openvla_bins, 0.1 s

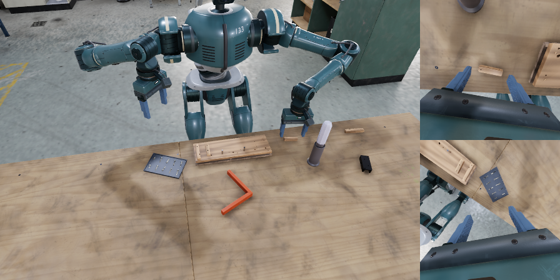R -184 -110 910, 2 71 70, -51 61 -61, 80. L 347 -27 1129, 2 71 70, -100 1 1, 80. Base. Camera 819, -2 -71 -70

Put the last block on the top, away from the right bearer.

128 128 128 128 128 128 185 128 129 129 128 128 128 185 128 128 128
